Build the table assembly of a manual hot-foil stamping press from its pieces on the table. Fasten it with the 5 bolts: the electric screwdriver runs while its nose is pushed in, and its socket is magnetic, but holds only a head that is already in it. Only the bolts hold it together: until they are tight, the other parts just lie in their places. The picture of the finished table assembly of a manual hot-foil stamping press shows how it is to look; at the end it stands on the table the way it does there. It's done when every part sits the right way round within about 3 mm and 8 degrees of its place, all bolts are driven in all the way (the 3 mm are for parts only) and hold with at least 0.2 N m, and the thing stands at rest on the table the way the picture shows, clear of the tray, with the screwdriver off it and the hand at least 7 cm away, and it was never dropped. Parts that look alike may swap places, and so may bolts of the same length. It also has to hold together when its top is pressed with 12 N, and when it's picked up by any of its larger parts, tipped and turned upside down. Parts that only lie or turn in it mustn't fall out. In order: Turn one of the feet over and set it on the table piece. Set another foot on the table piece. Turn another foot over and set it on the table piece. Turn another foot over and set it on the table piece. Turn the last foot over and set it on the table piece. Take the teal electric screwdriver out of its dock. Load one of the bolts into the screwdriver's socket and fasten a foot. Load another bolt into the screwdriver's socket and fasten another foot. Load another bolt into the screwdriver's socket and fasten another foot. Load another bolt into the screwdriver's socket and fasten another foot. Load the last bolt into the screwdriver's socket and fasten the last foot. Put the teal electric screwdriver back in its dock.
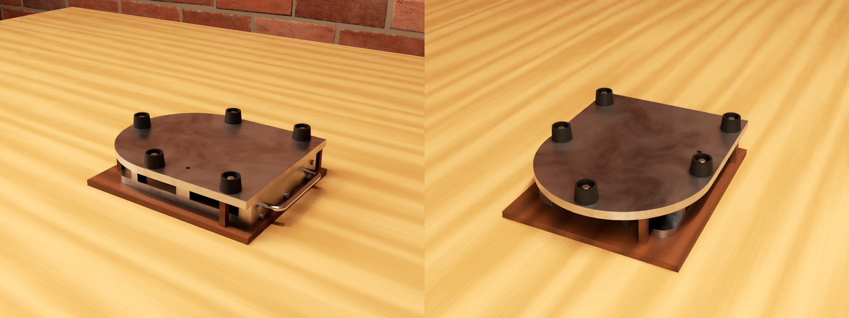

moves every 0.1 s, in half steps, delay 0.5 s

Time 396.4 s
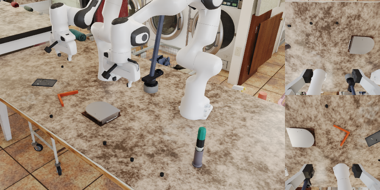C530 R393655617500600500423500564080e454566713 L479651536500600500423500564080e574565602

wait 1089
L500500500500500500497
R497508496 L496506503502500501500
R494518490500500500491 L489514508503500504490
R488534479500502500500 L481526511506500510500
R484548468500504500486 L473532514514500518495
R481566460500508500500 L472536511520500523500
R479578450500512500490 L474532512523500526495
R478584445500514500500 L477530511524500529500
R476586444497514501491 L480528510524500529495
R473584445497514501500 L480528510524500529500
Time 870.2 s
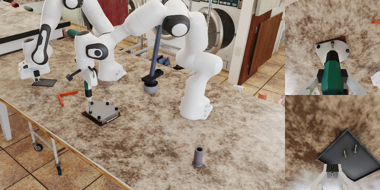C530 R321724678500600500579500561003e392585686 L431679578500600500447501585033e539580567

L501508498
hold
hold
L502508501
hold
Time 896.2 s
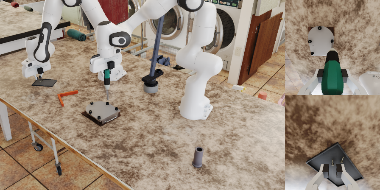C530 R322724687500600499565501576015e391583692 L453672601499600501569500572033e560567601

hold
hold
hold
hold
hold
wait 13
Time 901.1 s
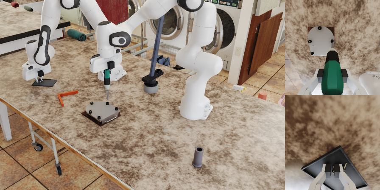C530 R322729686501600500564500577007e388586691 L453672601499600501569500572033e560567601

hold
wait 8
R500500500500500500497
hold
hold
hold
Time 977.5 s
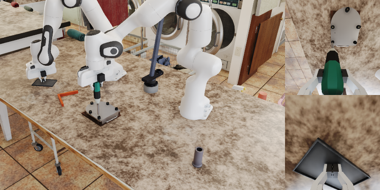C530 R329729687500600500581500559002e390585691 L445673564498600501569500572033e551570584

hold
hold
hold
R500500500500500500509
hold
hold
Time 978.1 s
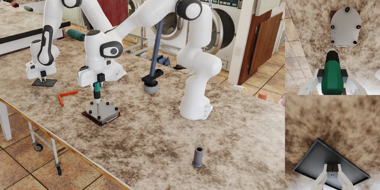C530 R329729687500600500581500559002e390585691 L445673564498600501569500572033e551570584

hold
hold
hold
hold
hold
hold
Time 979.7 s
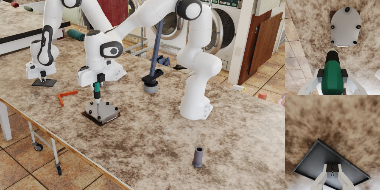C530 R328729687500600500581500559003e390585691 L445673564498600501569500572033e551570584

R497480501
R498480499
R501484498
R500490500
hold
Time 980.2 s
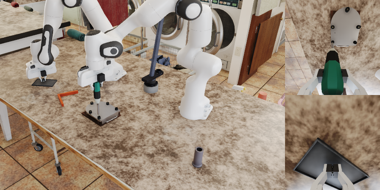C530 R329728688500600500581500559003e391584691 L445673564498600501569500572033e551570584

hold
R500500500
hold
hold
hold
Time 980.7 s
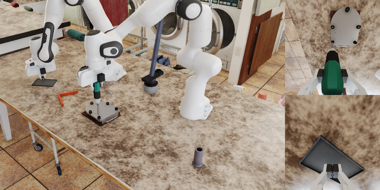C530 R328724687500600500581500559003e394581692 L445673564498600501569500572033e551570584

hold
hold
hold
hold
hold
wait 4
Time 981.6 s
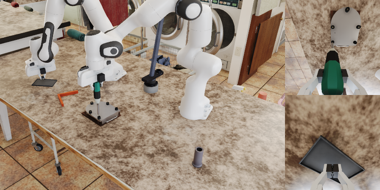C530 R328724687500600500581500559003e394581692 L445673564498600501569500572033e551570584

hold
hold
hold
hold
hold
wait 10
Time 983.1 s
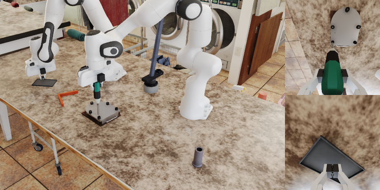C530 R328724687500600500581500559003e394581692 L445673564498600501569500572033e551570584

hold
hold
hold
hold
hold
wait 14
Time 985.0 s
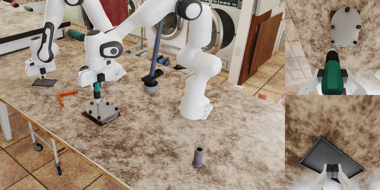C530 R328724687500600500581500559003e394581692 L445673564498600501569500572033e551570584

L500500500
L502504501
L502508501
L502506501
L500504500
L500502500
L502502501
hold
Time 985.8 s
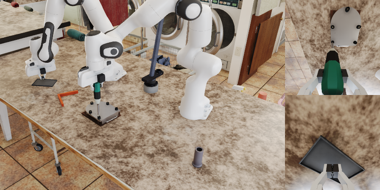C530 R328724687500600500581500559003e394581692 L445674565498600501569500572033e551571583

hold
L501500503
hold
hold
hold
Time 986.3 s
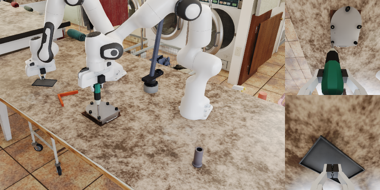C530 R328724687500600500581500559003e394581692 L445675565498600501569500572033e551571583

hold
hold
hold
hold
hold
hold
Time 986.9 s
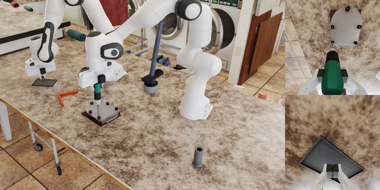C530 R328724687500600500581500559003e394581692 L445675565498600501569501572033e551571583

hold
hold
hold
hold
hold
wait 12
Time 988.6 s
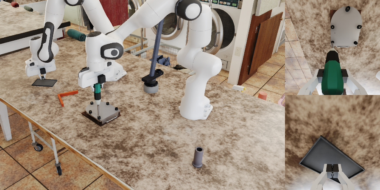C530 R328724687500600500581500559003e394581692 L445675565498600501569501572033e551571583

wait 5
L500500500
L500496500
L500494500
L501494498
hold
hold
L500498500
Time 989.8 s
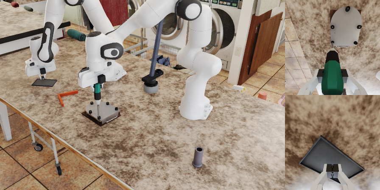C530 R328724687500600500581500559003e394581692 L445675565498600501569501572033e551571583

hold
L500500500
L502500501
L502502501
hold
hold
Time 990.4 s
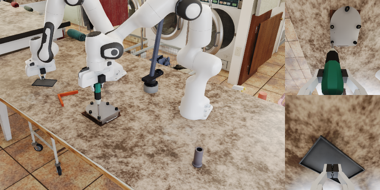C530 R328724687500600500581500559003e394581692 L445675565499600501569500572033e551570584

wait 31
L500498500
L502496501
L503494499
L499492497
L497494496
L498498499
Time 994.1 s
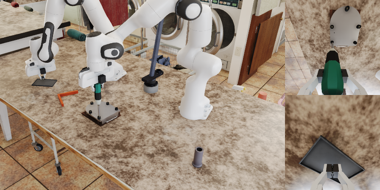C530 R328724687500600500581500559003e394581692 L446675565498600501569500572033e551570584

L500502500
hold
L500500500
L498500499
hold
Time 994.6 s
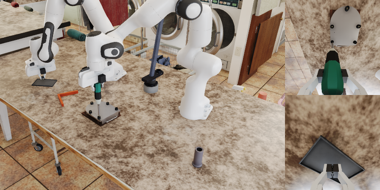C530 R328724687500600500581500559003e394581692 L446674564499600501569500572033e551570584

L497500501
hold
L500500500
hold
hold
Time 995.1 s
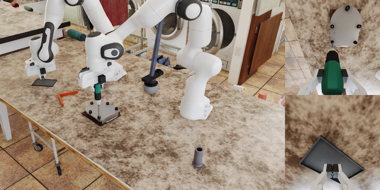C530 R328724687500600500581500559003e394581692 L446675564499600501569500572033e551571583

hold
hold
hold
hold
hold
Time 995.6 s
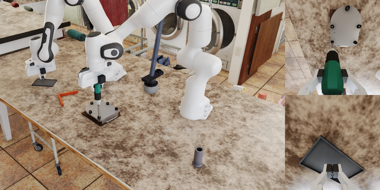C530 R328724687500600500581500559003e394581692 L445675564499600501569500572033e551571583

hold
hold
hold
hold
hold
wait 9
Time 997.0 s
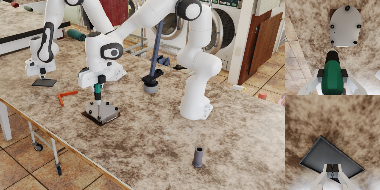C530 R328724687500600500581500559003e394581692 L445675564499600501569500572033e551571583

hold
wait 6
L500498500
L499496502
L497494501
L496494500
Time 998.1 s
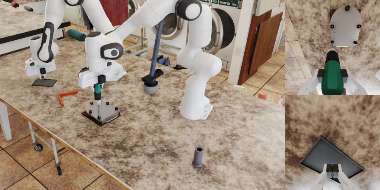C530 R328724687500600500581500559003e394581692 L445675564499600501569500572033e551571583

hold
L498500499
hold
L501500498
L500500500
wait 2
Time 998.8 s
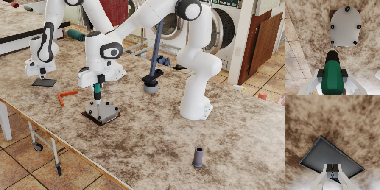C530 R328724687500600500581500559003e394581692 L445674565499600501569500572033e551571583

hold
hold
hold
hold
hold
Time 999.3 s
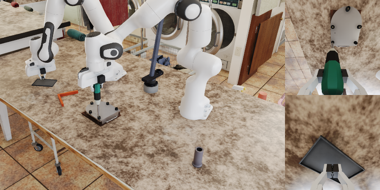C530 R328724687500600500581500559003e394581692 L445675564499600501569500572033e551571583

hold
hold
hold
hold
hold
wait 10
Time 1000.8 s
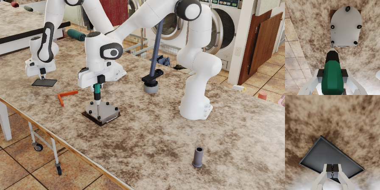C530 R328724687500600500581500559003e394581692 L445675564499600501569500572033e551571583

hold
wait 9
L500498500
L503494499
hold
L502494501
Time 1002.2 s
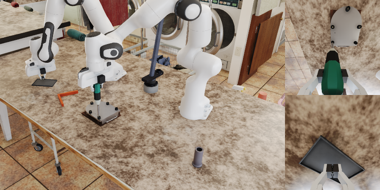C530 R328724687500600500581500559003e394581692 L445675564499600501569500572033e551571583

hold
L499498502
L498500499
L498502499
L501502498
hold
